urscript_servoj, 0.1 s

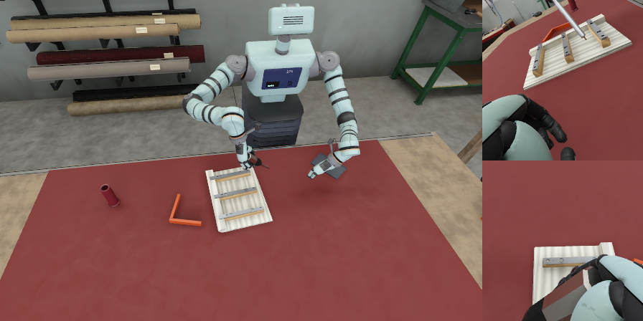R joints 75 61 -38 88 120 -110 114, 588 -216 217, -27 57 -77, 76 -36 -54, 25, tips 7 21 104, 19 59 105, 4 59 104. L joints 60 23 -20 73 100 -104 9, 576 65 63, -27 -9 -96, -45 89 4, 2, tips 14 -29 90, 15 -50 92, 5 -37 62. Torso joints 177. Base. Camera 1255 -362 981, -66 10 -75, 13 99 1
servoj([1.3078, 1.0686, -0.6587, 1.5290, 2.0877, -1.9270, 1.9831]) # right
rq_move(175) # right
set_thumb([0.007, 0.021, 0.104]) # right
set_index([0.019, 0.059, 0.105]) # right
set_middle([0.004, 0.059, 0.104]) # right
servoj([1.0477, 0.4029, -0.3504, 1.2731, 1.7478, -1.8132, 0.1597]) # left
rq_move(248) # left
set_thumb([0.014, -0.029, 0.090]) # left
set_index([0.015, -0.050, 0.092]) # left
set_middle([0.005, -0.037, 0.062]) # left
set_torso([0.177])
set_base([0.000, 0.000, 0.0000])

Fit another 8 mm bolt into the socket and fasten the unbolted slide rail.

servoj([1.3140, 1.0617, -0.6236, 1.5538, 2.0748, -1.9819, 1.8834]) # right
rq_move(222) # right
set_thumb([0.012, 0.041, 0.098]) # right
set_index([0.017, 0.041, 0.099]) # right
set_middle([0.004, 0.052, 0.102]) # right
servoj([1.0769, 0.4128, -0.3598, 1.2202, 1.8612, -1.9114, 0.0611]) # left
rq_move(249) # left
set_thumb([0.015, -0.029, 0.090]) # left
set_torso([0.176])
set_base([0.000, 0.000, 0.0001])
